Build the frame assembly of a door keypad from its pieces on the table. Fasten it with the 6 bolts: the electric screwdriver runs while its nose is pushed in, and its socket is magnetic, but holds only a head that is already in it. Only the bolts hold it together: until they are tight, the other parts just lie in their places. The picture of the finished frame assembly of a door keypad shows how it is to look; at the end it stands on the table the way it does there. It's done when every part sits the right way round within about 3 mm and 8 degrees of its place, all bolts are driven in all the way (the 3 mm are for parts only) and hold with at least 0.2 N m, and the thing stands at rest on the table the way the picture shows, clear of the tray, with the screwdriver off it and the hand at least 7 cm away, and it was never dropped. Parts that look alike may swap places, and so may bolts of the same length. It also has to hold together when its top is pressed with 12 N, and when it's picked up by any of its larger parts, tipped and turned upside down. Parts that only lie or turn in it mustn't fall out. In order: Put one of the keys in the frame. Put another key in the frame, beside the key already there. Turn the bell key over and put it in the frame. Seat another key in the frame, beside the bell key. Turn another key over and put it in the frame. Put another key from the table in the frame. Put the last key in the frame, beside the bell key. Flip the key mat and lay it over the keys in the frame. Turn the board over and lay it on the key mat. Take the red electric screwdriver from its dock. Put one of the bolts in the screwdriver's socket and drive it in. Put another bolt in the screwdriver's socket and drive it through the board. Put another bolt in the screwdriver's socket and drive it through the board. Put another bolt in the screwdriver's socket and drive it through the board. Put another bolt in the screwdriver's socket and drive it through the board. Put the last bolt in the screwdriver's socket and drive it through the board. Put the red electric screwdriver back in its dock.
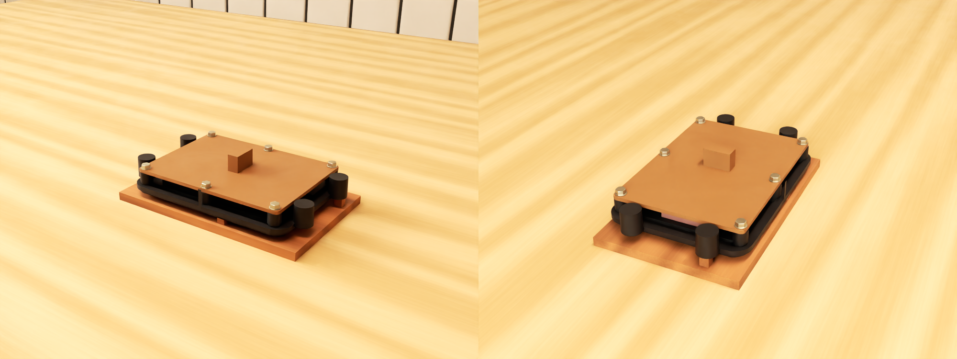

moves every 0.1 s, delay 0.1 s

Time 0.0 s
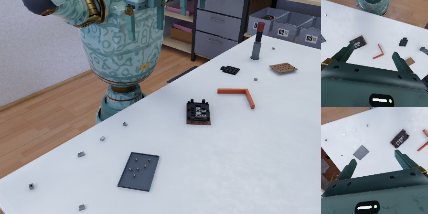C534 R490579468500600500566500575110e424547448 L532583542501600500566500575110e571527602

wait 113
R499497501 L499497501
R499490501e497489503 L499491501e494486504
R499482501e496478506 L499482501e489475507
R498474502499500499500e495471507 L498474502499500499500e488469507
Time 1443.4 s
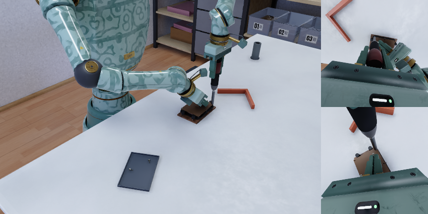C534 R545662500559570539555500417001e446607458 L552632503500600500433500425034e566560572

hold
hold
L499503501
hold
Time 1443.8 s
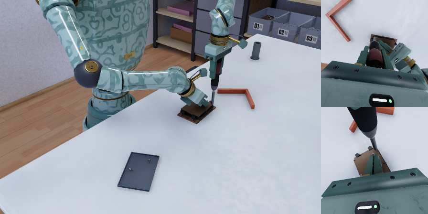C534 R545662500559570539555500417001e446607458 L552632503499600500434500425034e565560572

hold
hold
hold
hold
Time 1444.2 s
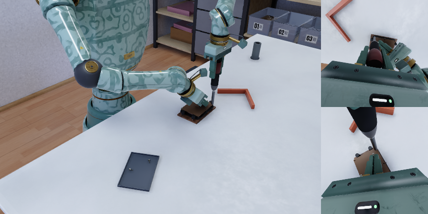C534 R545662500559570539555500417001e446607458 L552632503500600500433500425034e565560572

hold
hold
hold
hold
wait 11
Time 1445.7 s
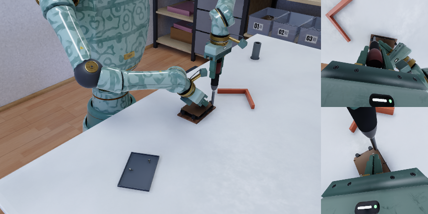C534 R545662500559571539555500417001e446607458 L552632503500600500433500425034e565560572

hold
hold
hold
hold
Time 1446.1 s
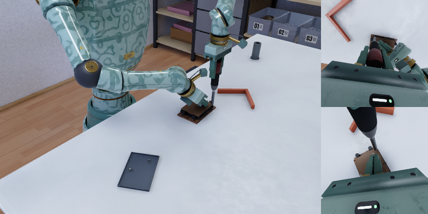C534 R545662500559571539555500417001e446607458 L552632503500600500433500425034e565560572

hold
hold
hold
hold
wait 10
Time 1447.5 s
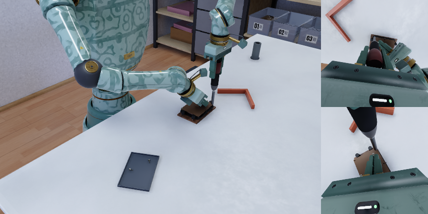C534 R545662500559571539555500417001e446607458 L552632503500600500433500425034e565560572

hold
hold
hold
hold
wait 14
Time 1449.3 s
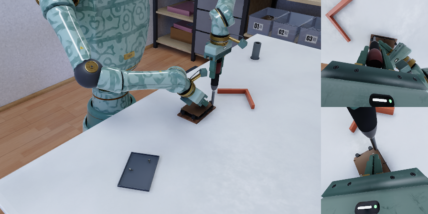C534 R545662500559571539555500417001e446607458 L552632503500600500433500425034e565560572

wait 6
L499501501
L499499501
L499496501
L499490500
